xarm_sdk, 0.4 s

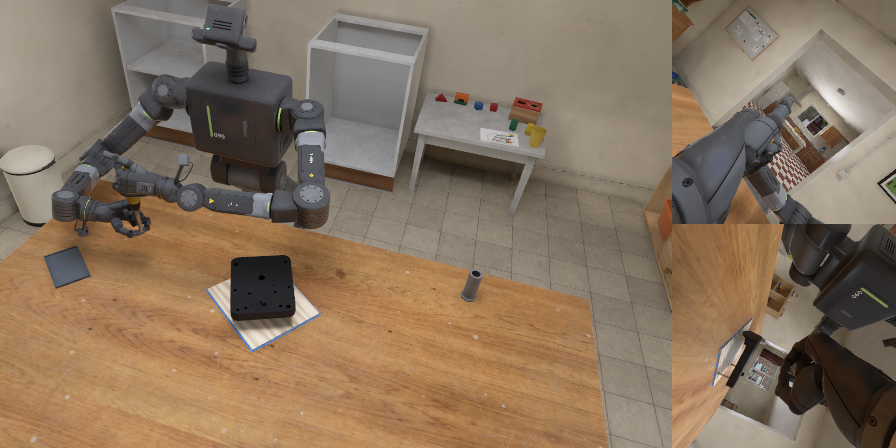R 428 -118 159, 38 90 -19, -92 39 0, 0, tips 18 40 106, 19 52 108, 6 45 63, -10 43 56, -22 42 51. L 393 -173 366, -52 -85 9, -85 50 -17, 0, tips 65 -95 79, 21 -34 64, 6 -30 59, -11 -27 54, -29 -43 71. Base. Camera 1317 625 1126, -75 -17 -65, -27 96 7
right.set_servo_cartesian([427.9, -117.7, 159.4, 179.4, 78.8, -113.5])
right.set_gripper_position(0)
right.move_thumb(17.8, 40.1, 106.4)
right.move_index(19.4, 51.9, 108.3)
right.move_middle(6.4, 45.1, 62.5)
right.move_ring(-9.8, 42.6, 55.9)
right.move_little(-22.2, 41.5, 50.7)
left.set_servo_cartesian([393.0, -173.0, 366.3, -61.7, -78.6, 120.5])
left.set_gripper_position(0)
left.move_thumb(65.4, -95.2, 79.3)
left.move_index(21.5, -34.0, 64.5)
left.move_middle(5.7, -30.1, 58.7)
left.move_ring(-10.8, -26.6, 53.9)
left.move_little(-28.7, -42.8, 71.4)
base.move(0.0, 0.0, 0.0)

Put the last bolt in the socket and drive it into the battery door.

right.set_servo_cartesian([428.9, -118.6, 159.8, 178.6, 78.9, -105.4])
right.move_thumb(19.6, 56.3, 93.7)
right.move_index(22.3, 36.9, 98.0)
right.move_ring(-9.9, 42.7, 55.8)
right.move_little(-22.0, 41.5, 50.6)
left.set_servo_cartesian([393.2, -172.8, 366.3, -63.1, -78.5, 121.8])
left.set_gripper_position(5)
left.move_thumb(63.9, -95.7, 79.5)
left.move_index(21.5, -34.9, 62.1)
left.move_middle(5.5, -32.7, 57.5)
left.move_ring(-11.0, -28.7, 50.0)
left.move_little(-28.8, -42.7, 69.8)
